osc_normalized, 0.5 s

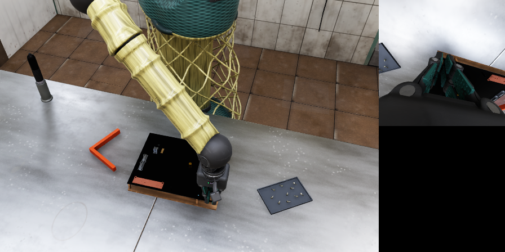R 826 -295 847, -8 6 -99, -59 -81 0, 9. Base. Camera 1346 -575 1762, -64 26 -73, 38 93 0

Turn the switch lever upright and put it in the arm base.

[0.018, -0.028, -0.056, 0.006, 0.013, 0.000, 1.00, 0.000, 0.000, 0.000]
